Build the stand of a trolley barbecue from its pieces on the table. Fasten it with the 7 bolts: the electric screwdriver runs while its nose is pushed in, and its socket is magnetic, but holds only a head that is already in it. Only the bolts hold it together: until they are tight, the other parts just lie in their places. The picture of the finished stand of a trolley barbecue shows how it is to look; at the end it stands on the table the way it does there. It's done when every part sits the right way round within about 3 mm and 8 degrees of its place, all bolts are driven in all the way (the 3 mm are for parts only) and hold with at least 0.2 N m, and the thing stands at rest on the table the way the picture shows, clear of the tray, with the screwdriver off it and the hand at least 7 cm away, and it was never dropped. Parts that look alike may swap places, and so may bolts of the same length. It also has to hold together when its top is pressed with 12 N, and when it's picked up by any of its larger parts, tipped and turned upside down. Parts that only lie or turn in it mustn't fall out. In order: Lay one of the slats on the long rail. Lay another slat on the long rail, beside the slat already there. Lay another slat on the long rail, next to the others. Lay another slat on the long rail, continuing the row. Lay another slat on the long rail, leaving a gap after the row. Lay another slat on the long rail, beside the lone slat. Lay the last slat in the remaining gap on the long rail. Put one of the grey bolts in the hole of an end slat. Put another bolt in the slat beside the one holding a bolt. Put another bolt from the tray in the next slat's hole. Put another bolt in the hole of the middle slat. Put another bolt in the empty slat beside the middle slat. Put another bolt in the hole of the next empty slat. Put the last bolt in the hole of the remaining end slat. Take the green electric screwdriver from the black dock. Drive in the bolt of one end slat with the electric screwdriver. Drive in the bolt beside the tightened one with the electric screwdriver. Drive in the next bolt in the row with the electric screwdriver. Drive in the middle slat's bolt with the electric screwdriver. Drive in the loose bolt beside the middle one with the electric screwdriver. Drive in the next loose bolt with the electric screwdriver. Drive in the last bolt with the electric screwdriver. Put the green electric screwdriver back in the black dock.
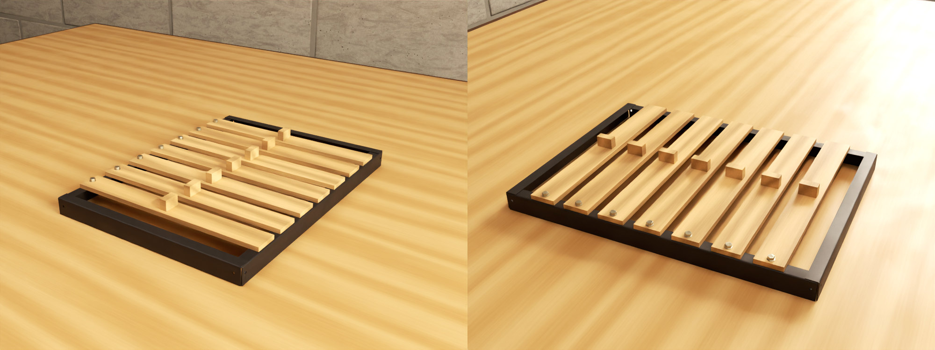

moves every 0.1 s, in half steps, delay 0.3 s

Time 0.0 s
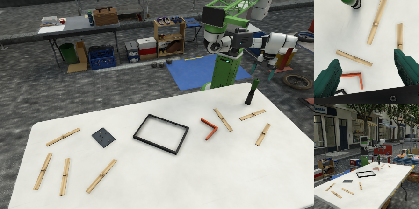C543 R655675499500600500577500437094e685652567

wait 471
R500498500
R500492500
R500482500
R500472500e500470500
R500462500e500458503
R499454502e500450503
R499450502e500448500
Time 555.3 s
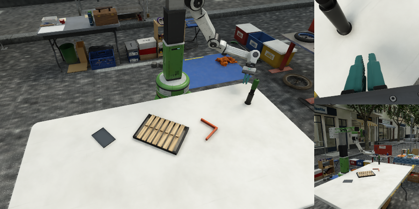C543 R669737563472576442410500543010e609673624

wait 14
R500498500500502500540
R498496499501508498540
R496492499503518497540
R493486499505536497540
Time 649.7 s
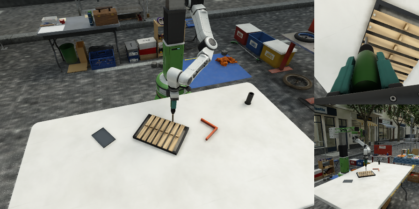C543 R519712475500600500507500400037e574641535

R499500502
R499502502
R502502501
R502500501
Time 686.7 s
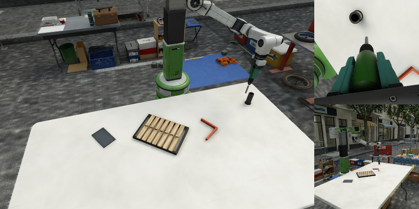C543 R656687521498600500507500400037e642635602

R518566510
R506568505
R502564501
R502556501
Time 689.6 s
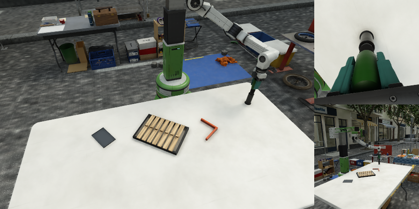C543 R669718528499600500507500400037e637645603

hold
R500498500
hold
hold
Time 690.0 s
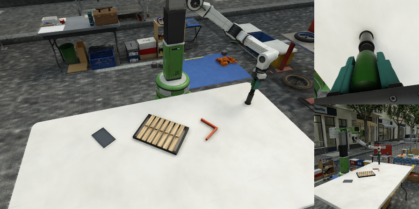C543 R669718528499600499507499400037e637645603

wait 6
R502500501500500500521
hold
hold
R500500503501500498500
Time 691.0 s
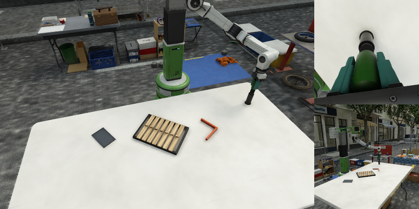C543 R669718527499600500507500400037e637645603

hold
hold
hold
hold
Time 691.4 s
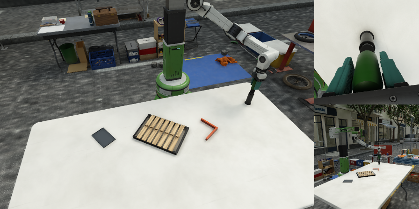C543 R669719528499600500507500400051e637645603

R498498499
hold
hold
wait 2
R500492500
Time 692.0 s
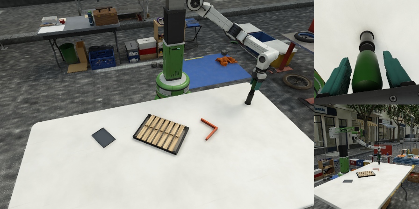C543 R669718528500600500507500400058e637645603

R502482501
R500464503
R497446503
R499430502
R501420498
R501422498
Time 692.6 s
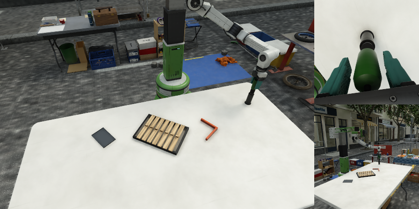C543 R669715528500600500507500400058e638644604

R500430500
R497450500
R498466499
R500484500
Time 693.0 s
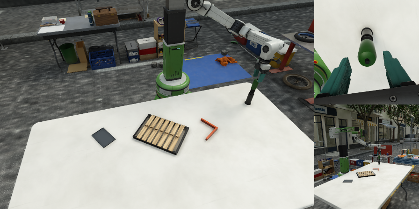C543 R669699528500600500507500400058e641639606

R500494500
hold
hold
hold
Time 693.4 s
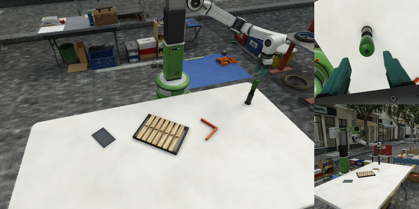C543 R669691528500600500507500400058e643636606

hold
hold
hold
hold
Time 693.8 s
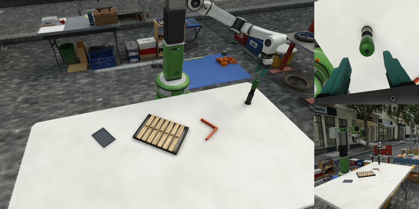C543 R669691528499600500507500400058e643636606

hold
hold
hold
hold
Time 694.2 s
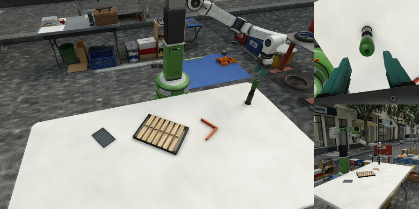C543 R669691528499600500507500400058e643636606

done
